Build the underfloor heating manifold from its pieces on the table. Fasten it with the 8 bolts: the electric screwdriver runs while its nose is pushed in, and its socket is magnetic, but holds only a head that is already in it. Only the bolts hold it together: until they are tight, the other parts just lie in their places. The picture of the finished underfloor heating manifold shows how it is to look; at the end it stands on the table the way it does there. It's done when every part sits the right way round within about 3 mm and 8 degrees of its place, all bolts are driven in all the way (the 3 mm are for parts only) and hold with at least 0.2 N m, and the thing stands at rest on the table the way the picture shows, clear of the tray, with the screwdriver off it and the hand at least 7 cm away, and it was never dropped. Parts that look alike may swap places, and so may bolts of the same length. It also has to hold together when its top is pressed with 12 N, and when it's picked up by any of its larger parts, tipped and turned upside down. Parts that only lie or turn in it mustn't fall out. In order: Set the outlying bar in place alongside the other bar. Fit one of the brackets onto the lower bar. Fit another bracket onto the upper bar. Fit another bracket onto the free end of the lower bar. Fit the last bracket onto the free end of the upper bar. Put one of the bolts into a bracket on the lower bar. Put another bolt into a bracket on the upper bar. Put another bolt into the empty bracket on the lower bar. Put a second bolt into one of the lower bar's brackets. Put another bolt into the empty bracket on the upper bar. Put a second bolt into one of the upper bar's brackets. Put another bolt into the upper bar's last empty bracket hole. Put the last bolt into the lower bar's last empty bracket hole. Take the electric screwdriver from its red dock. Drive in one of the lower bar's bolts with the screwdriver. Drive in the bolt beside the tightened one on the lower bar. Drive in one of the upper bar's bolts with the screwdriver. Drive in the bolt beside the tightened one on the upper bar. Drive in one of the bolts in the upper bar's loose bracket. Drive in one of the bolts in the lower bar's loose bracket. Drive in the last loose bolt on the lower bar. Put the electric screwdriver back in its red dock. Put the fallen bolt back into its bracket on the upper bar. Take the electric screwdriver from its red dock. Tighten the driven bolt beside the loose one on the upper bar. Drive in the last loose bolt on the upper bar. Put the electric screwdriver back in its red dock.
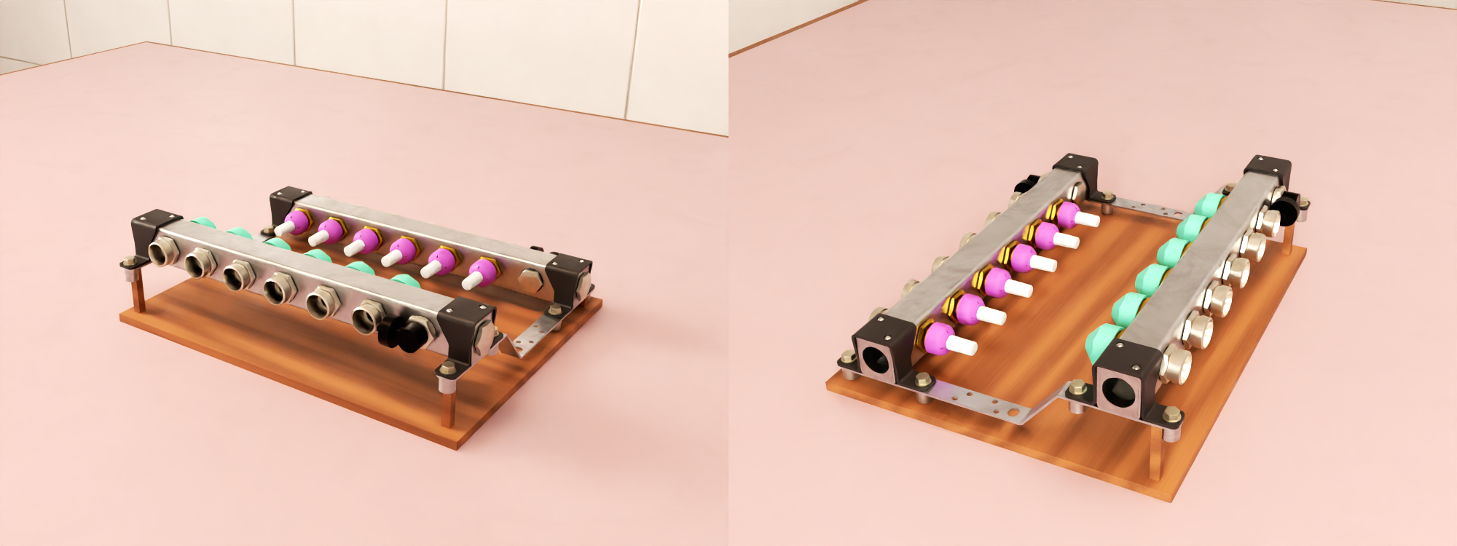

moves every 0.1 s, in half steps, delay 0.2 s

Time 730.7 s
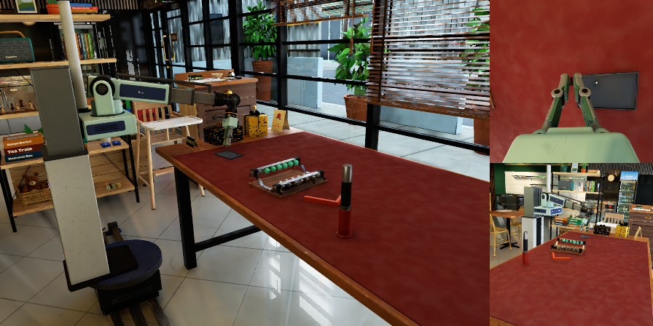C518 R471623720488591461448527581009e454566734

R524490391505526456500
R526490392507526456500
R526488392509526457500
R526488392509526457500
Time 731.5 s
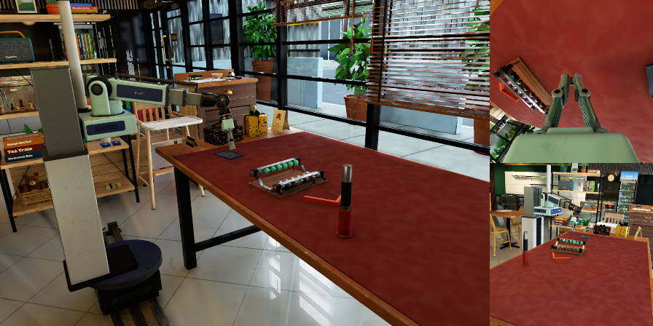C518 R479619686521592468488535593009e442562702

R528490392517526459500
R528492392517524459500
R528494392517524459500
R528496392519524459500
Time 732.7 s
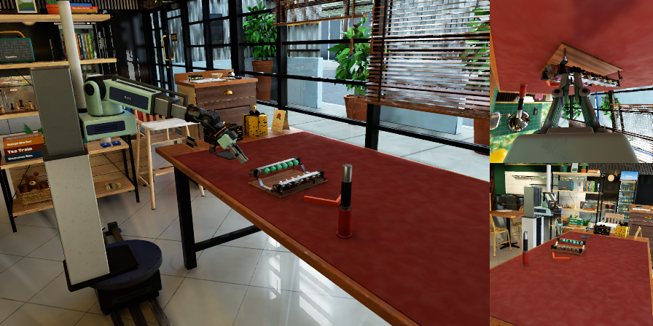C518 R493622636561576477533502594009e437573658

R508538495
R506526498
hold
hold
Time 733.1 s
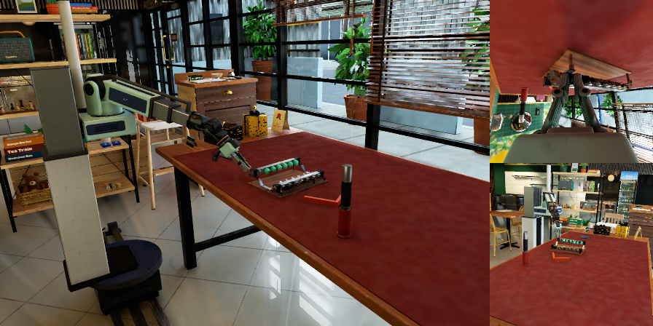C518 R495628634562575478534500594009e438578656

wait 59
R502502500
R502504500502500502500
hold
R500504500
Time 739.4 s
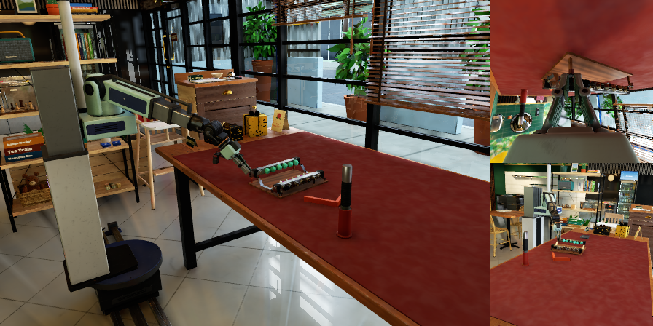C518 R496630634561576478534500594009e439580656

R500504500
R500504500
R500504500
R500504500
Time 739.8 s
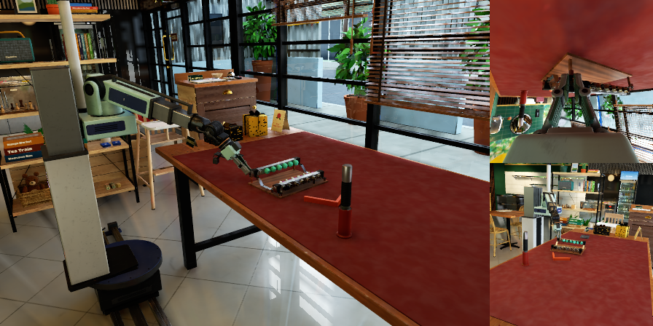C518 R496631634561576478534500594009e440580655

R500504500
R500504500
R500504500
R500504500
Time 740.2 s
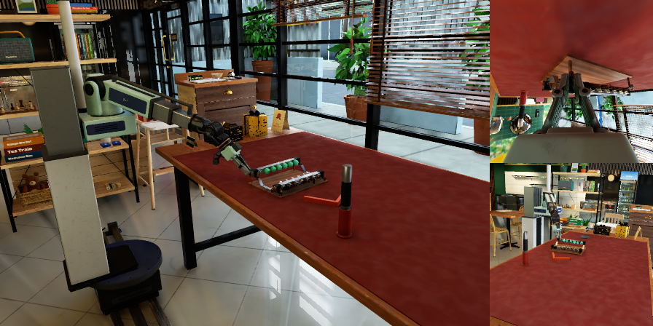C518 R496632634561576478534500594009e440581655

hold
hold
hold
hold
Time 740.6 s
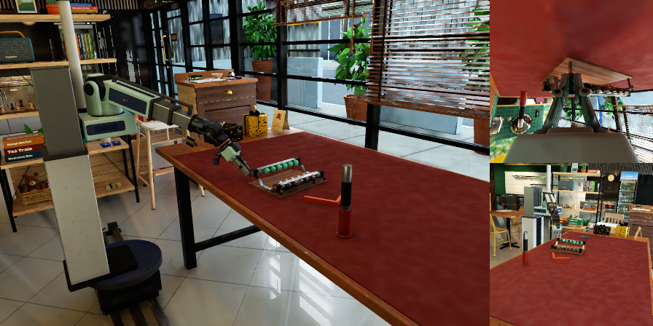C518 R496632634561576478534500594009e440581655

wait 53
R500500500500500500514
R500500500500500500505
hold
hold
hold
hold
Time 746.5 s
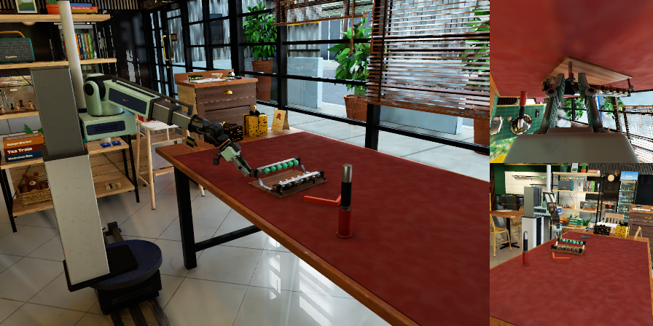C518 R496632634561576478534500594021e440581655

hold
hold
hold
hold
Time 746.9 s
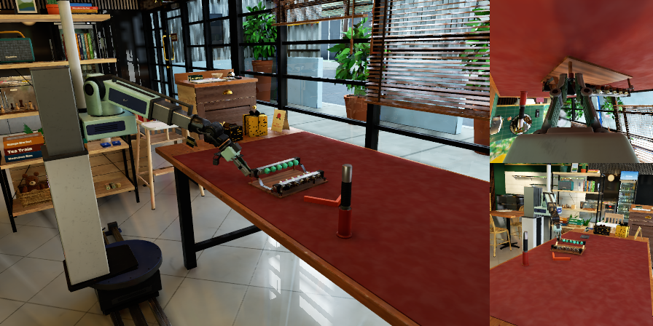C518 R496632634561576478534500594014e440581655

hold
hold
hold
hold
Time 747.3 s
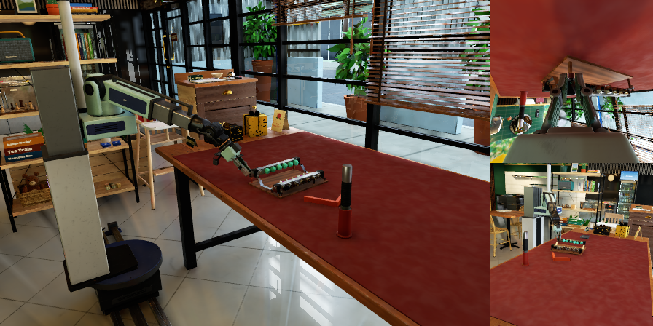C518 R496632634561576478534500594014e440581655

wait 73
R498496500
R494492502
R488484505
R481474507
R486462505
R494450502
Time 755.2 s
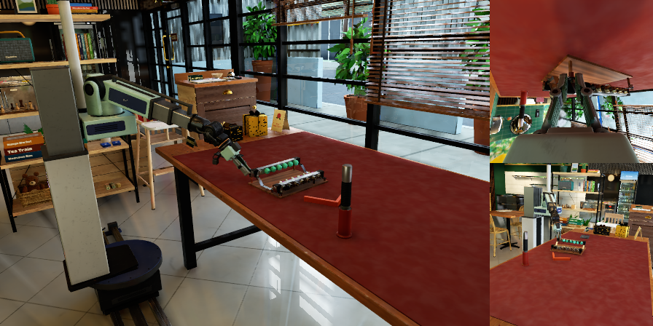C518 R495631634561576478534500594014e439580656

R504440498
R512432495
R514434495
R512444497
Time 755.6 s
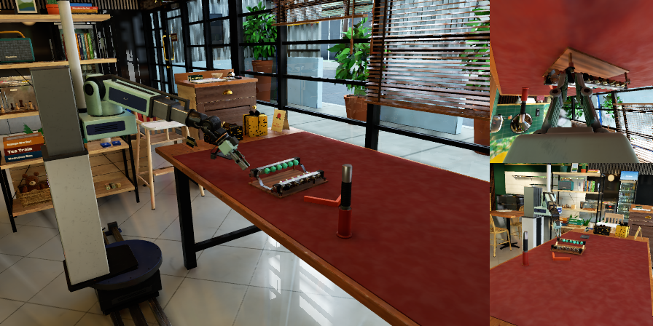C518 R494624634561576478534500594014e437574656

R508462499
R506478498
hold
hold
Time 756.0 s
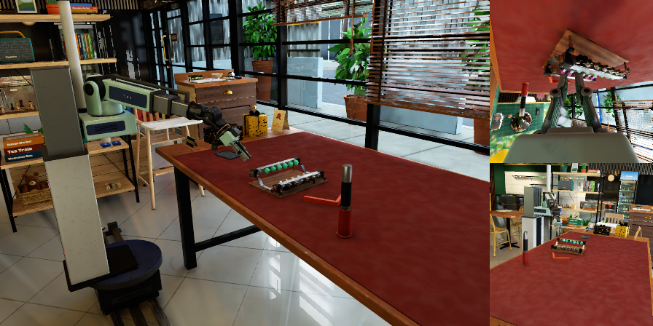C518 R495615634561576478534500594014e439566656

hold
hold
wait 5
B500495500
B500487500
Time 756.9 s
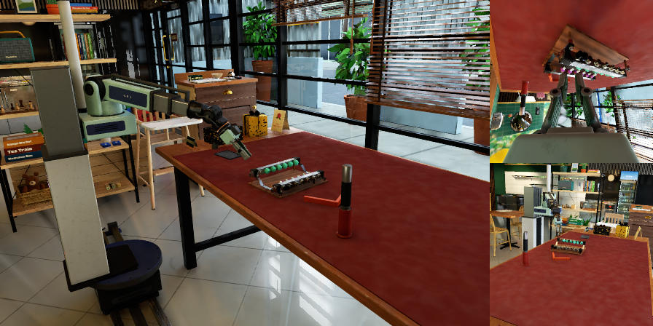C518 R496614634561576478534500594014e439566656

B500476500
B500467500
B500458500
B501451500
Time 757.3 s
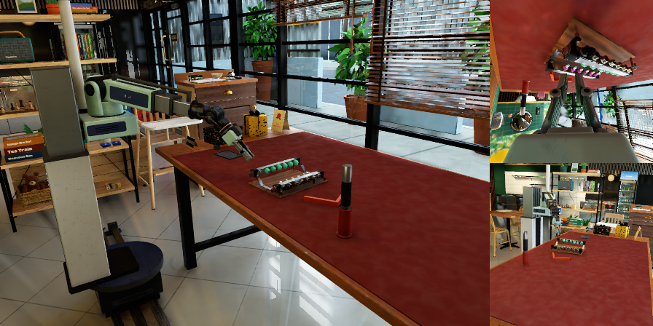C518 R500614626561576478534500594014e444566648

B501445500
B500440500
B500435500
R500500500 B500432500
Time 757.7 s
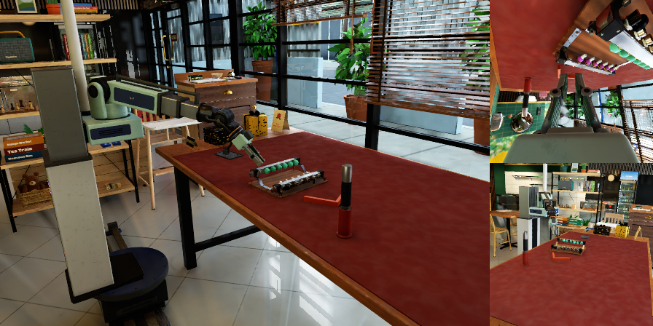C518 R512614606561576478534500594014e456566628

B500431500
B501432500
B501433500
B500436500
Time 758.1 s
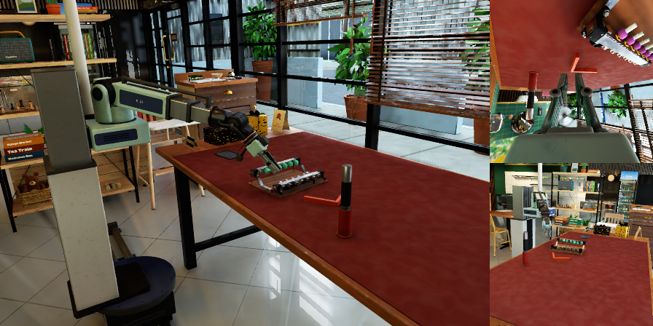C518 R525614583561576478534500594014e467565608

B500440500
B500446500
B500453500
B501460500
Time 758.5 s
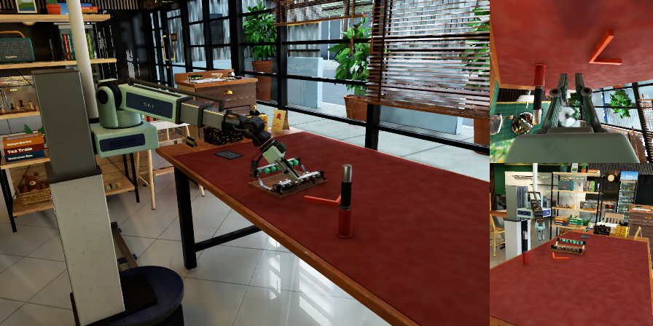C518 R539614559561576478534500594014e481565584

B500469500
B500478500
B500487500
hold
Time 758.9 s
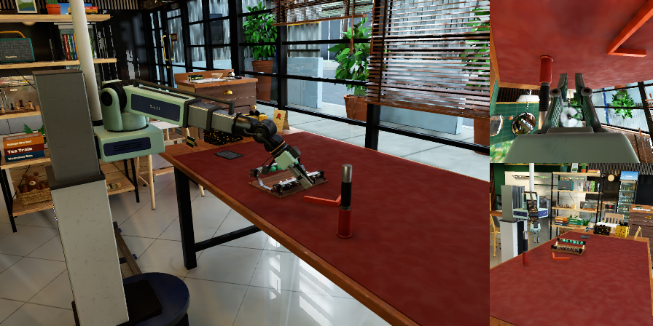C518 R548614544561576478534500594014e491565567

hold
hold
hold
hold
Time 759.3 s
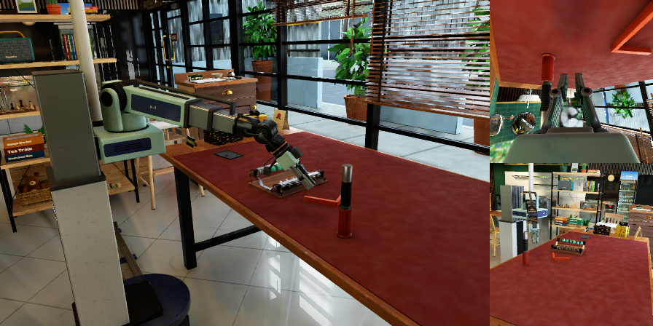C518 R548614544561576478534500594014e492565566

hold
hold
hold
hold
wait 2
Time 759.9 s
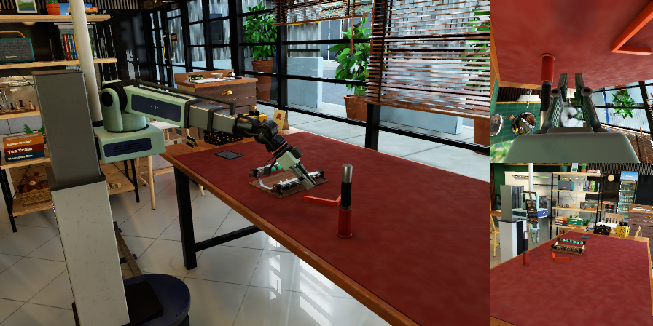C518 R548614544561576478534500594014e492565566

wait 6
R500500502
R493498516
R485496537
R475494566496498502500
R467494594492494505500
R460492617485490509500
R455490631481484511500
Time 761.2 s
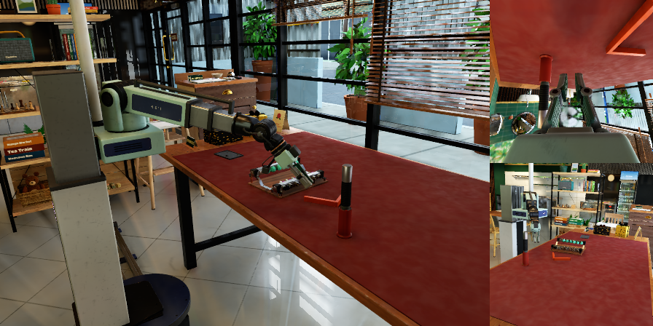C518 R547613548561576478534501594014e490565570

R452488635475480514500
R454488637471476518500
R454488637468474522500
R454488635466472524500
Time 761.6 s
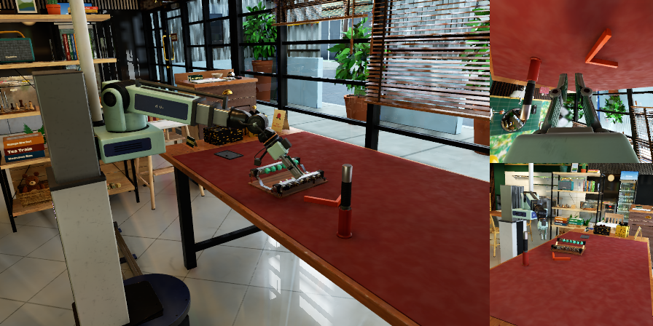C518 R539611570558577474525513596014e482562593

R454488635466472526500
R456490635466472526500
R456492635468470526500
R455494633468470526500
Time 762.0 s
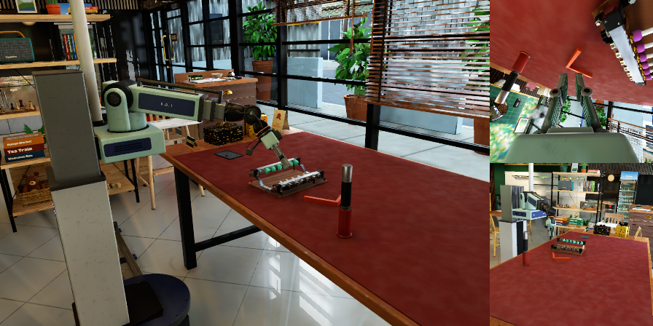C518 R533610589553579469510531595014e479560608

R455494633470470528500
R455496633470470528500
R454498635470470528500
R454500635472470530500
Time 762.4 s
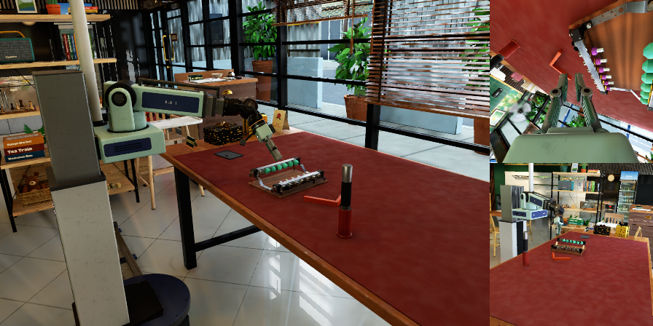C518 R526609611547580462490547587014e475559628

R454500635472470530500
R454500635472472532500
R454500635474472532500
R454502635474472532500
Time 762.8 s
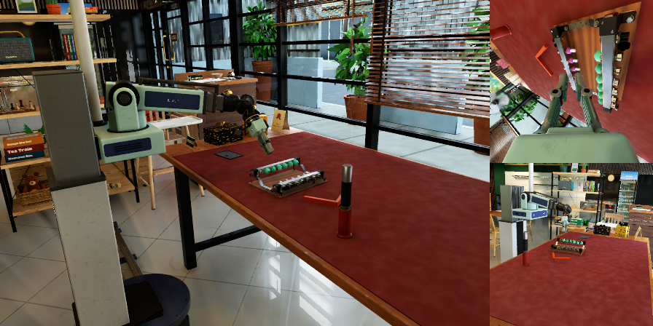C518 R519608632541580456468558575014e473558648

R455504633476470534500
R457508633476470534500
R454510635475472536500
R454510635475472536500
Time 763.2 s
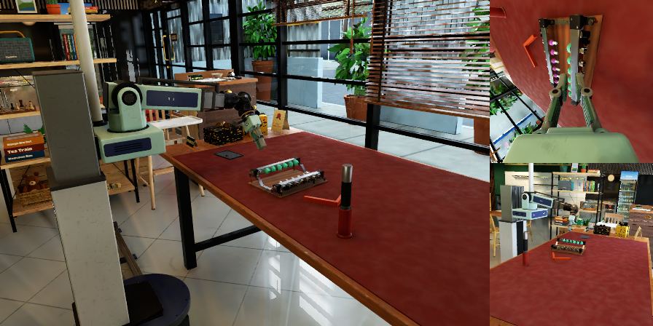C518 R512608654535579450448561560014e471559669

R454512635477472537500
R456514635477472537500
R456516635479472537500
R456518635479472539500
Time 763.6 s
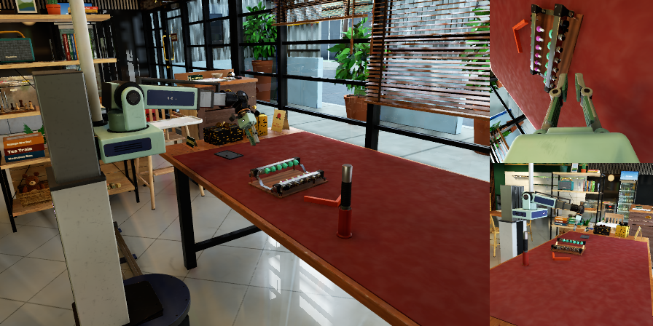C518 R505609675528578444429556542014e470561690

R457522633479472539500
R457526631479474541500
R457532631481474541500
R455536631481474539500
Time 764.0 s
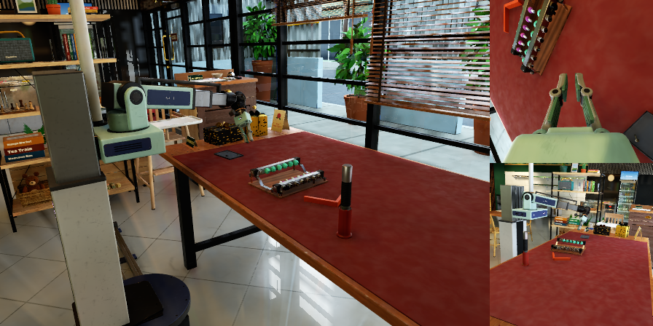C518 R498612696522575438414545524014e469565712

R455542633483476537500
R455550631486478535500
R457560621490482529500
R462566608492488522500
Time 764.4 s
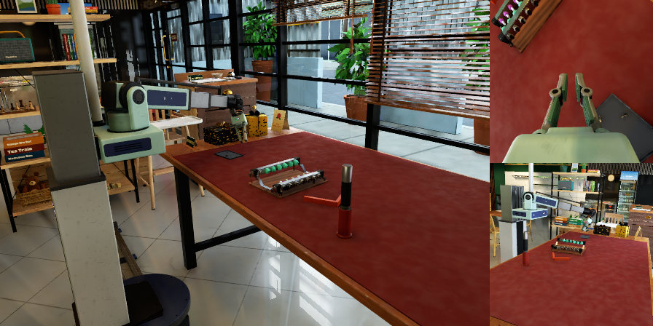C518 R491617717516572433404527507014e468571735

R470566584495492516500
R478566561
R485560537
R491550519
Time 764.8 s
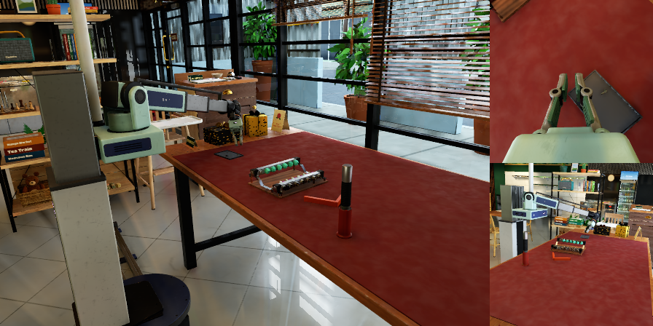C518 R484628736511570429401513497014e466584756

R495534508
hold
hold
hold
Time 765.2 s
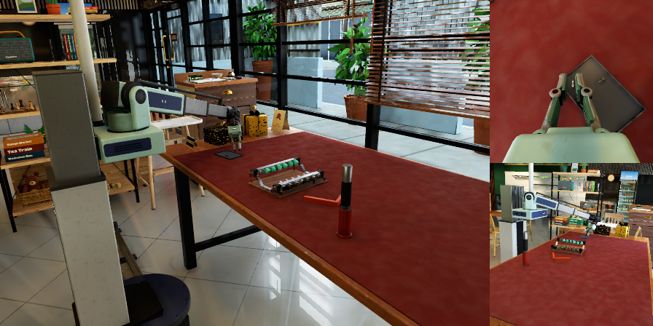C518 R483636740511570429401512496014e465589758

hold
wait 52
R500504500
R502510500
R502516502
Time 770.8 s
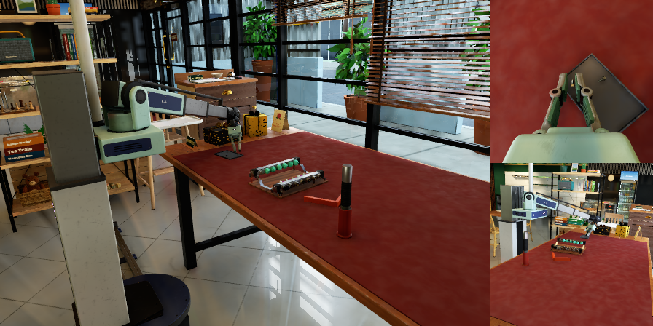C518 R483636740511570430401512496014e465589758

R500516502
R500514502
R498512500
R500512500
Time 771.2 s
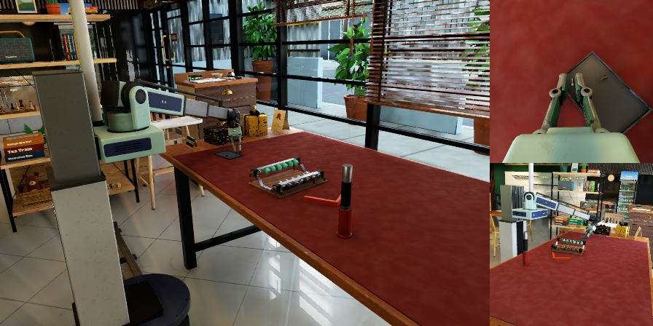C518 R483639740511570430401512497014e465591759

R500512500
hold
R500506500
hold
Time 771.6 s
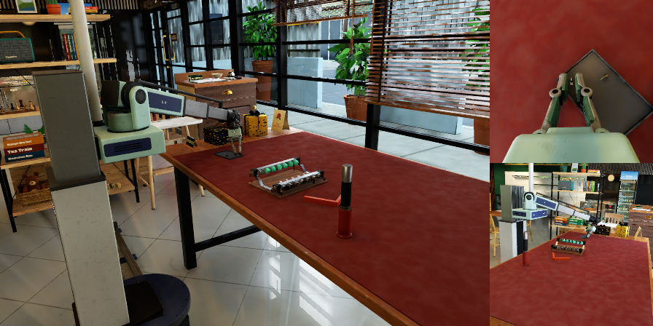C518 R483640740511570430401512496014e465593759

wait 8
R500502500500500500487
hold
hold
hold
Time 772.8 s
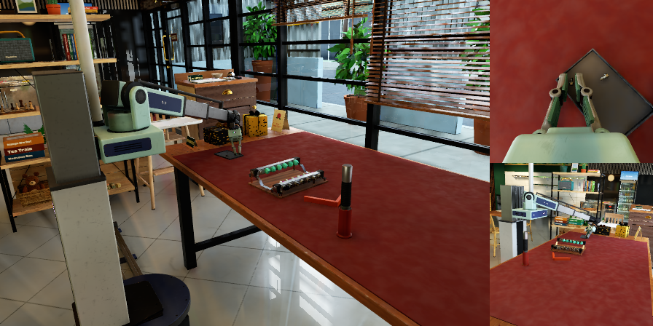C518 R483641740511570429401511497012e465593759

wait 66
R500494500
R500480498
R507464492500500502500
R515450483502498504500
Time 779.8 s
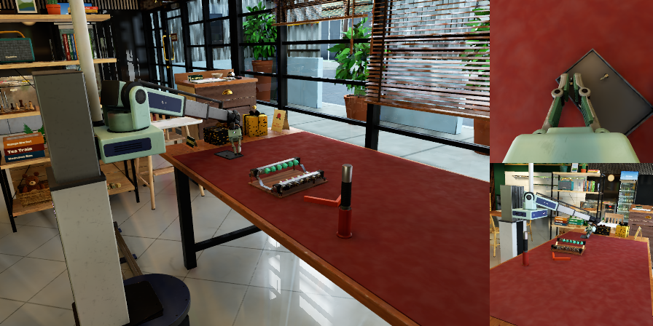C518 R483641740511570429401512496008e465593759

R530446468505496508500
R548444451511492517500
R560450438514488523500
R567458433520482529500
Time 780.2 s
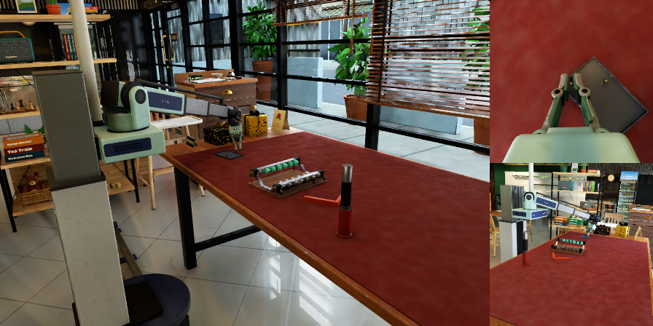C518 R485634738510571430401510496008e467587756

R569466433522480534500
R567474433524478534500
R569478433526476534500
R567482433526476534500
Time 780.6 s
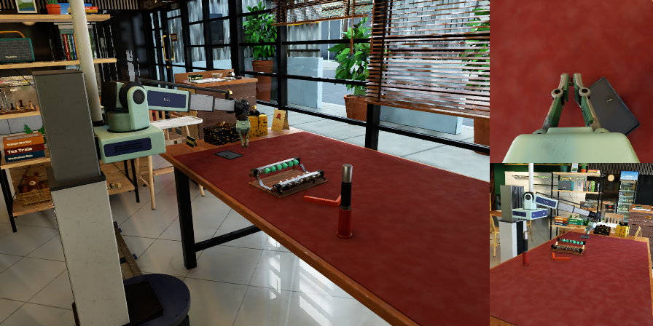C518 R495627728504578438401496488008e478577743

R569484433528476532500
R569484431528476532500
R569484431530474530500
R569484431530474528500
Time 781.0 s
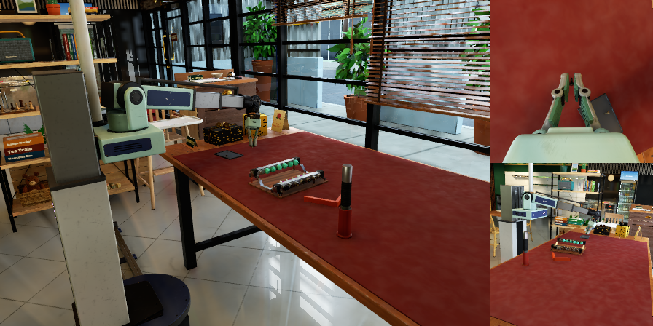C518 R505624717495586449406480474008e491570728

R569488431530474528500
R569488433530474526500
R569490433532472526500
R569488433532472524500
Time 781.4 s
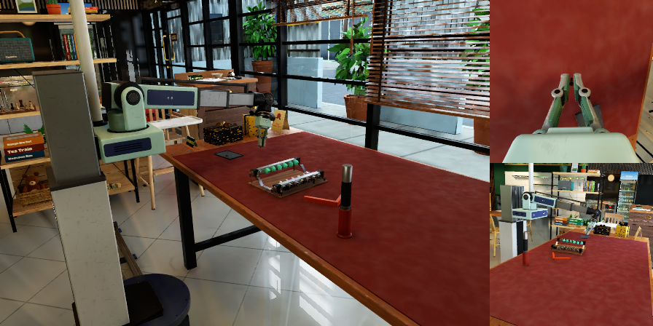C518 R518621705486592464416469455008e508565708

R569490431532472524500
R569490431533474522500
R567492431535474522500
R565490432535474520500
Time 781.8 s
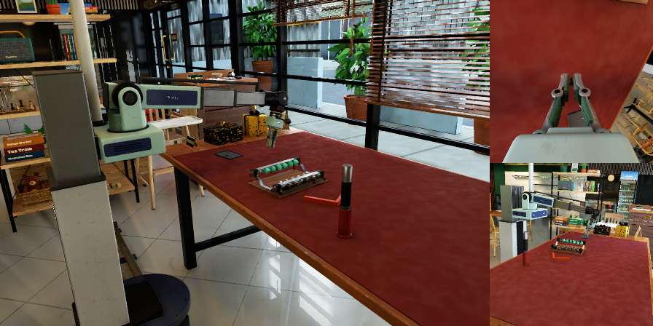C518 R527620695478594476427468440008e519563696

R565490432537472521500
R567490435537472519500
R567492433537472517500
R569492433539474517500
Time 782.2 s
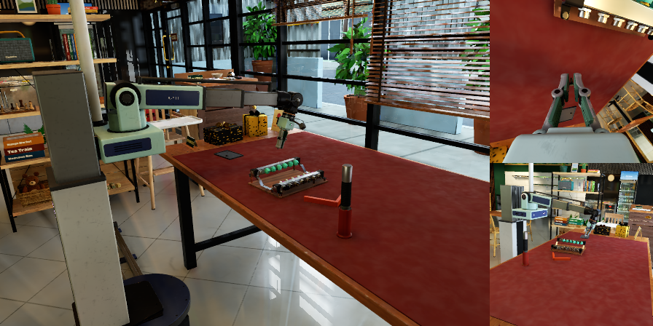C518 R538618685469594489441472424008e533562680

R569494433539474515500
R569498433539474515500
R571506431537476513500
R573512427533480510500
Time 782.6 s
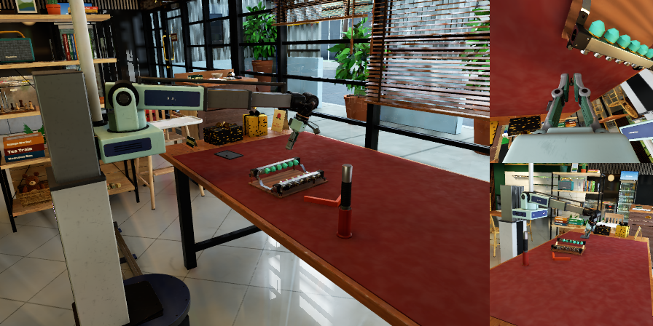C518 R550617673459591505457486411008e551563660

R565524432528484508500
R548538445518490505500
R524548466510494503500
R507550482
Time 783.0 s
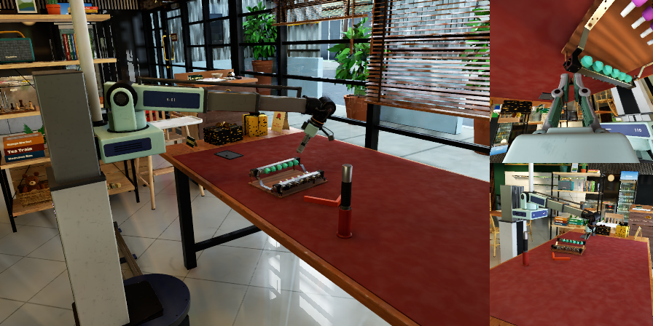C518 R561619662453587516468500405008e564568646

R496544494
R492538497
R494528500
hold
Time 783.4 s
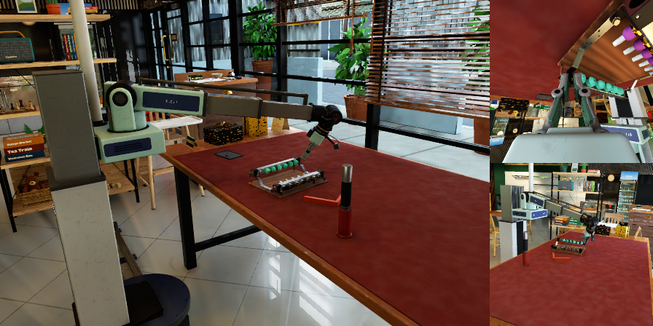C518 R562627659452586518469503405008e565574644

R498508500
hold
hold
R500500500
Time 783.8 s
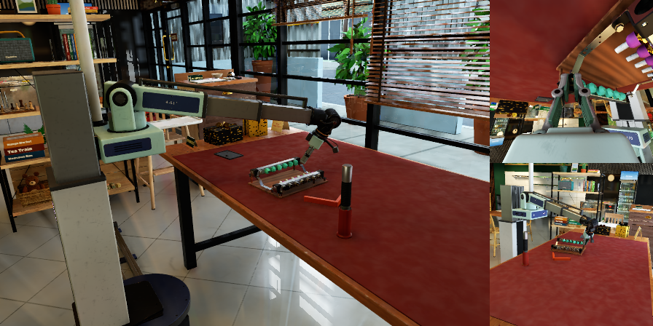C518 R561629659452586518469503405008e565576644

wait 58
R498502500500500498500
R498504500
hold
R500504500
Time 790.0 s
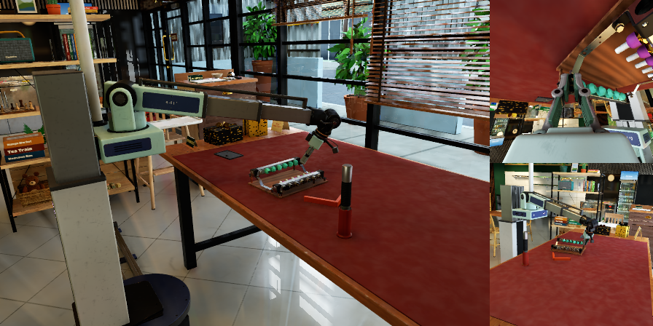C518 R561630659452586518469503405008e565576644

R500504500
R500504500
R500506500
hold
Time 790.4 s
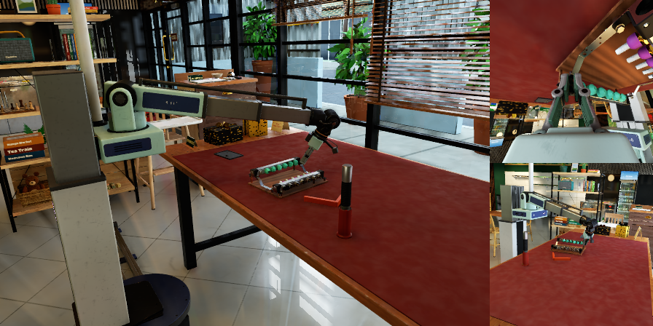C518 R561630659453586518469503405008e564577644

R500506500
R500506500500500502500
R500506500500500504500
hold
